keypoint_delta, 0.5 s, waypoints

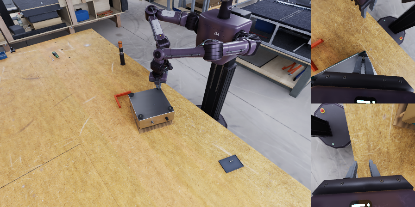R 63 904 1207, 0 100 1, -80 1 -60, 34. L 22 833 1019, 5 96 27, 98 1 -19, 8. Base. Camera 1748, 0 70 71, 100 0 0

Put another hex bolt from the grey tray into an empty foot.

R500500500500500500500500500 L501499500495499500503499498 B500500500
